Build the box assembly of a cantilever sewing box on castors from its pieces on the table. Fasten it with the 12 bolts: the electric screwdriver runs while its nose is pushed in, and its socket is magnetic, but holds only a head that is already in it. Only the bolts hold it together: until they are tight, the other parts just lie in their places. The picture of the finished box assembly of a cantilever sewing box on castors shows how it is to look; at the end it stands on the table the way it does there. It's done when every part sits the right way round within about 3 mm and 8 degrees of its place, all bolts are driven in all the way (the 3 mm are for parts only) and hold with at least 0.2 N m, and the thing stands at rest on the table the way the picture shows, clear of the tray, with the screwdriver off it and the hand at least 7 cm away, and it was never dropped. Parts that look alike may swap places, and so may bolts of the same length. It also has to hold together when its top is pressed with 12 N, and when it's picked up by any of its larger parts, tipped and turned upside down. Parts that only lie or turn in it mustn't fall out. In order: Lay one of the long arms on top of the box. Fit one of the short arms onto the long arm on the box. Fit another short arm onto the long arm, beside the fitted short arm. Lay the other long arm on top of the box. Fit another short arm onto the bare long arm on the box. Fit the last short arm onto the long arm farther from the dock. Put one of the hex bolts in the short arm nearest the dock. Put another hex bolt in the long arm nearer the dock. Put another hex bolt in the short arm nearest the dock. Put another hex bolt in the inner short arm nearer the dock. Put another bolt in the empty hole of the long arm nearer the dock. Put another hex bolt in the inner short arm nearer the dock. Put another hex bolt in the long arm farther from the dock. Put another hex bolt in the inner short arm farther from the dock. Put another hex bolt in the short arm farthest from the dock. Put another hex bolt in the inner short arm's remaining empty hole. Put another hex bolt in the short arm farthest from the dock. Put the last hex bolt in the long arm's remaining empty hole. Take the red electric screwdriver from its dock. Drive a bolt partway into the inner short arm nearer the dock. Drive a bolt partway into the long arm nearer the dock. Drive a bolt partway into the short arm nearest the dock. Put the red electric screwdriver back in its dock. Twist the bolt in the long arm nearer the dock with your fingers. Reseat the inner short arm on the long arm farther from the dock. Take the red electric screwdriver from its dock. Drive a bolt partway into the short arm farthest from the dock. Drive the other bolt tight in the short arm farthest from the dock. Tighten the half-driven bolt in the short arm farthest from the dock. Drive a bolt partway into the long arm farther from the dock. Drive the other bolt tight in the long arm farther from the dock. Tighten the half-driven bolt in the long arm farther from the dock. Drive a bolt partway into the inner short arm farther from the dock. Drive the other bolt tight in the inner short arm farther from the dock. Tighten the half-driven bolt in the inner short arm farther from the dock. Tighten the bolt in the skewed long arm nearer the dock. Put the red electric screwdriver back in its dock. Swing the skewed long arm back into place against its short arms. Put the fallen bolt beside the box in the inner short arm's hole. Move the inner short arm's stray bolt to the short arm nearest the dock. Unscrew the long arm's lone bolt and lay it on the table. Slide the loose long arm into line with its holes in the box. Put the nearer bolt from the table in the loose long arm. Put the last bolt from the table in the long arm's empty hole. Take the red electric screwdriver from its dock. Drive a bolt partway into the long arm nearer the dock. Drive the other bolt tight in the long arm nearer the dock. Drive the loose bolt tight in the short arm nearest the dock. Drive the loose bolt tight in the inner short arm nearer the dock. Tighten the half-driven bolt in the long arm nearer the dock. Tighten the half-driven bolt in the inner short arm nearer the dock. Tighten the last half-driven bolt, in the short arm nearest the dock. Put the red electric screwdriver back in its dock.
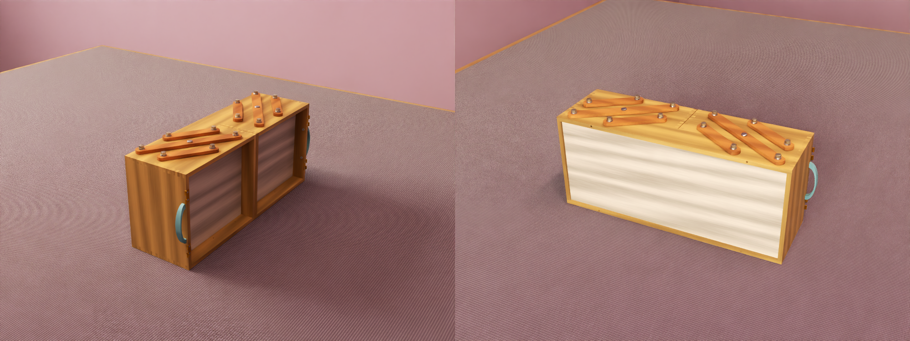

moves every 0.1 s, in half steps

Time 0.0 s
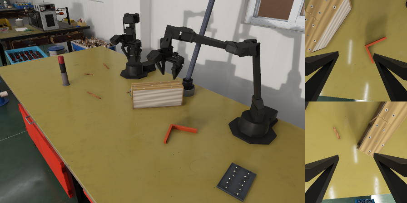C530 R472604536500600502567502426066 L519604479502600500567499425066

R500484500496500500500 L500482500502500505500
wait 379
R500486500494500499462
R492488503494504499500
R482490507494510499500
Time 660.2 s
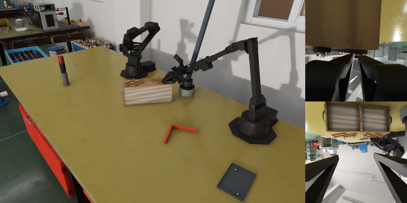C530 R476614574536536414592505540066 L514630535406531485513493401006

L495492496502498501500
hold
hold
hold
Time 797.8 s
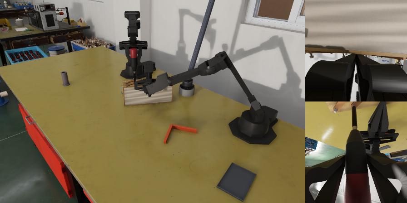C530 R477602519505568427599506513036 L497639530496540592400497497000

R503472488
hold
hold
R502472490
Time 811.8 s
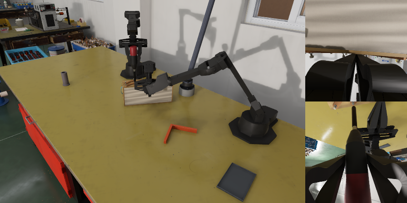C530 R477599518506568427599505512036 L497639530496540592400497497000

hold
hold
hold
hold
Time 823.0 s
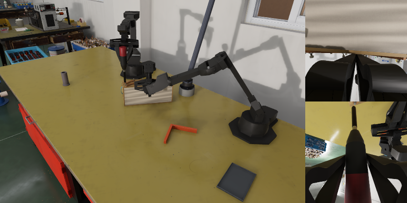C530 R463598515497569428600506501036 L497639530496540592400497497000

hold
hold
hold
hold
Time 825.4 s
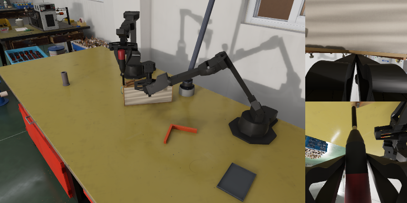C530 R462603515495569428600506499036 L497639530496540592400497497000

R512464503488496501500
R514458504
R511454505487496501500
R509450504
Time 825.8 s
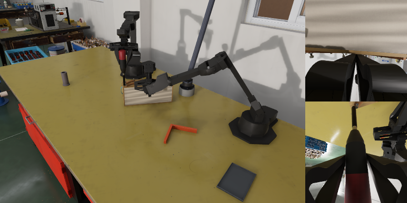C530 R463603515496569427600506500036 L497639530496540592400497497000

R504444502487498501500
R501438498487500501500
R503430499
R505420498484498502500
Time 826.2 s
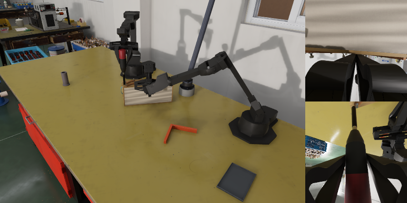C530 R462602515496569428600506500036 L497639530496540592400497497000

R512420499
R518420499485496500500
R520424500
R519430502485496500500
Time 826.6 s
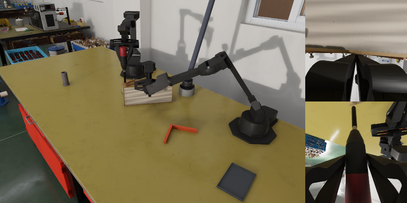C530 R464598515497569427600506501036 L497639530496540592400497497000

hold
hold
hold
hold
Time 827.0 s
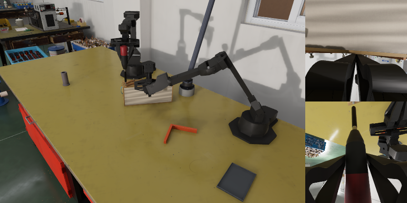C530 R465598515497568427600506502036 L497639530496540592400497497000

hold
hold
hold
hold
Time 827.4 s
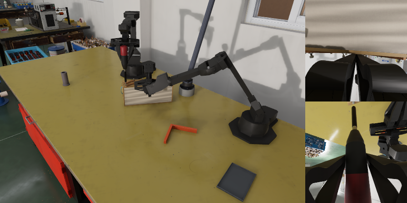C530 R465598515497568427600506502036 L497639530496540592400497497000

hold
hold
hold
hold
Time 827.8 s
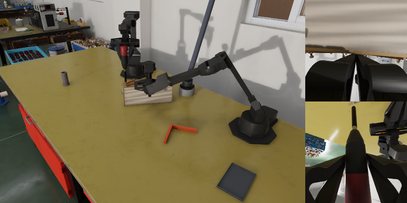C530 R465598515497568427600506502036 L497639530496540592400497497000

hold
hold
hold
hold
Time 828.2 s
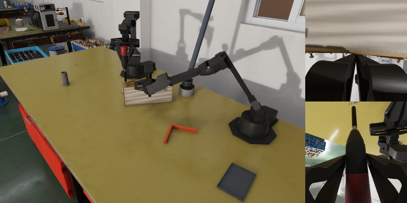C530 R465598515497568427600506502036 L497639530496540592400497497000

hold
hold
hold
hold
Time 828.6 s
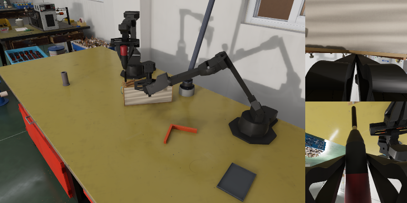C530 R465597515497568427600506502036 L497639530496540592400497497000

hold
hold
hold
hold
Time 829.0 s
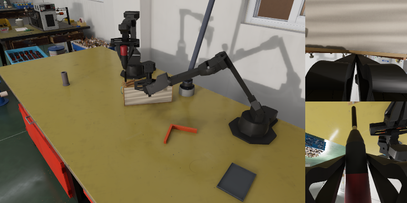C530 R465597515497568427600506502036 L497639530496540592400497497000

hold
hold
hold
hold
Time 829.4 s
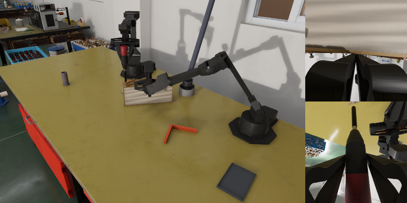C530 R465597515497568427600506502036 L497639530496540592400497497000

hold
hold
hold
hold
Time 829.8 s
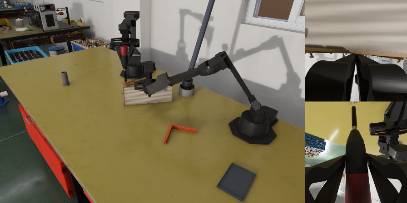C530 R465597515497568427600506502036 L497639530496540592400497497000

hold
hold
hold
hold
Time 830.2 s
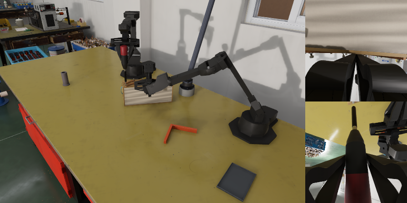C530 R465597515497568427600506502036 L497639530496540592400497497000

hold
hold
hold
hold
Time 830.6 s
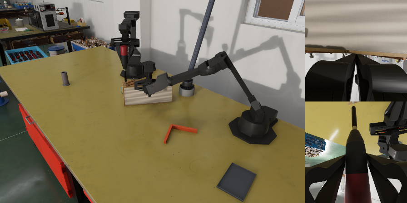C530 R465597515497568427600506502036 L497639530496540592400497497000

hold
hold
hold
hold
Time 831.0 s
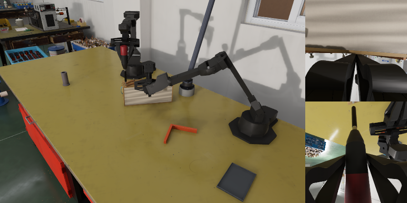C530 R465597515497568427600506502036 L497639530496540592400497497000

hold
hold
hold
hold
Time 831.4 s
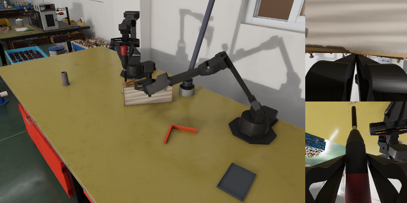C530 R465597515497568427600506502036 L497639530496540592400497497000

hold
hold
hold
hold
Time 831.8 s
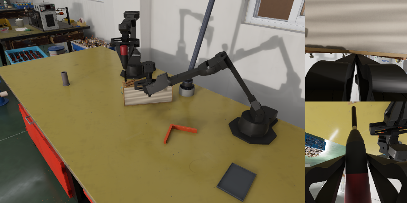C530 R465597515497568427600506502036 L497639530496540592400497497000

hold
hold
hold
hold
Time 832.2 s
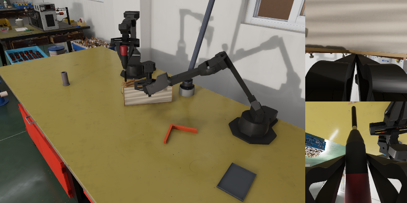C530 R465597515497568427600506502036 L497639530496540592400497497000

R503450503
R497456507
R493462510489500500500
R491466511
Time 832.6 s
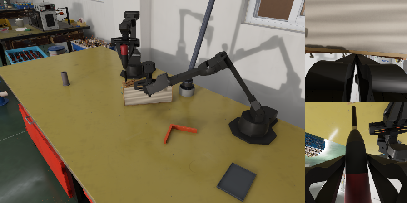C530 R465597516498568426600506503036 L497639530496540592400497497000

R490470509
R490468507488502501500
R494468504
R496466505
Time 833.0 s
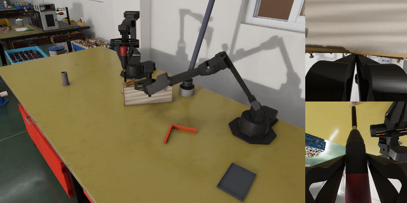C530 R464599516497568427600506502036 L497639530496540592400497497000

R497466503
R498466504
R498468504
R498468504
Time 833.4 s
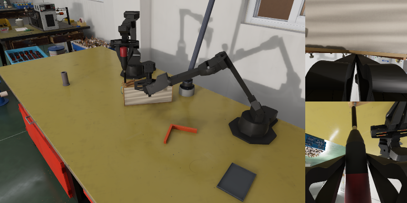C530 R464600516497568427600507502036 L497639530496540592400497497000

R498468504
R498466504
R498466504
R498466504
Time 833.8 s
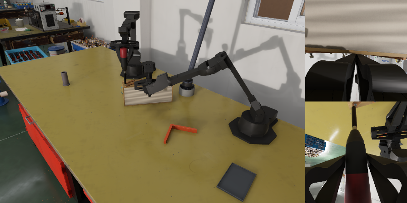C530 R464601516497568427600507502036 L497639530496540592400497497000

R499466502
hold
R499464502
hold
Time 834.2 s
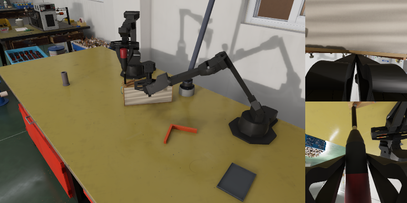C530 R464601516497568426600507502036 L497639530496540592400497497000

hold
hold
hold
hold
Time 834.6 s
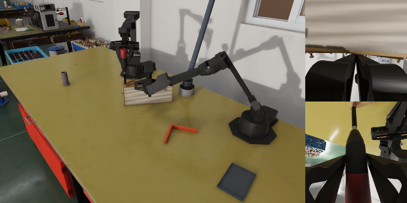C530 R464601516497568426600507502036 L497639530496540592400497497000

hold
hold
hold
hold
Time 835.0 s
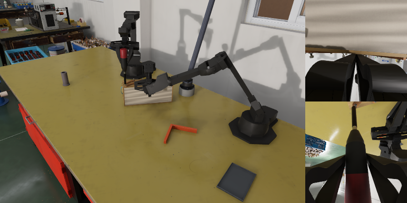C530 R464601516497568426600507502036 L497639530496540592400497497000

R499458502
R496450498487500501500
R498446495
R501444492489500500500
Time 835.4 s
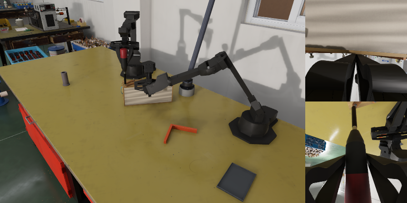C530 R464601516497568426600507502036 L497639530496540592400497497000

R503442488490500498500
R506444487492500499500
R506452487
R505458489492500499500
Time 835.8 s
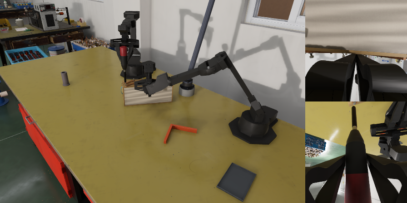C530 R464598515497568427600506502036 L497639530496540592400497497000

R505460489492500499500
hold
hold
hold
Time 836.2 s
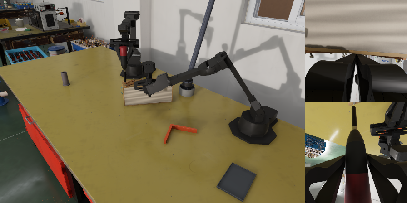C530 R464598515497569427600506502036 L497639530496540592400497497000

hold
hold
hold
hold
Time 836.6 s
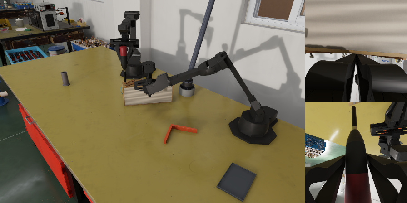C530 R464598515497569427600506502036 L497639530496540592400497497000

hold
hold
hold
hold
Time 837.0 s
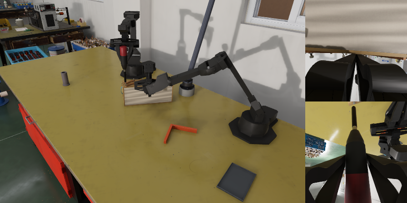C530 R464598515497568427600506502036 L497639530496540592400497497000

hold
hold
hold
hold
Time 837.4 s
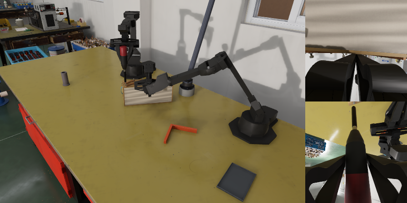C530 R464598515497568427600506502036 L497639530496540592400497497000

hold
hold
hold
hold
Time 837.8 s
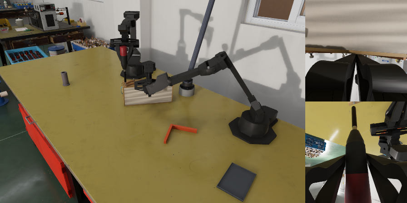C530 R464598515497568427600506502036 L497639530496540592400497497000

hold
hold
hold
hold
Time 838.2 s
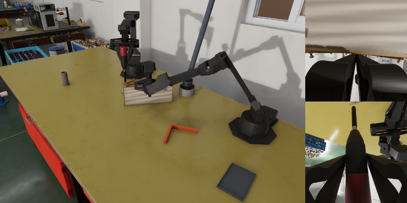C530 R464598515497568427600506502036 L497639530496540592400497497000

hold
hold
hold
hold
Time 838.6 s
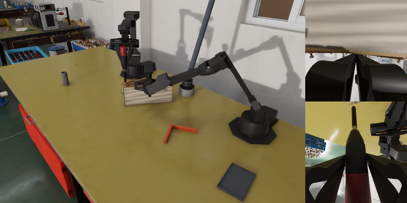C530 R464598515497568427600506502036 L497639530496540592400497497000

hold
hold
hold
hold
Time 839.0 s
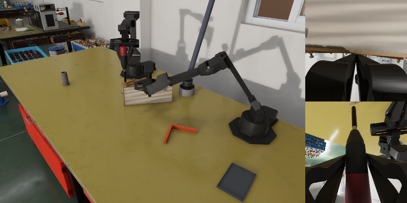C530 R464598515497568427600506502036 L497639530496540592400497497000

hold
hold
hold
hold
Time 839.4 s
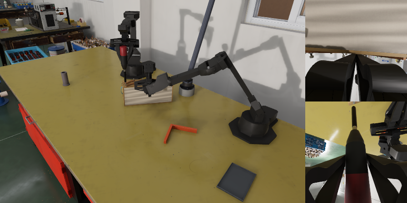C530 R464598515497568427600506502036 L497639530496540592400497497000

hold
hold
hold
hold
